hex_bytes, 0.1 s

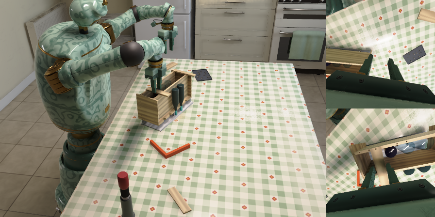R -60 772 1393, 0 100 1, 57 0 82, 32. L 1 709 1710, 0 100 0, 66 0 75, 43. Base. Camera 1723, -2 54 84, 100 4 0

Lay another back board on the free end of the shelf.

8017F77BE800800800B648008008008008008009CB800800800
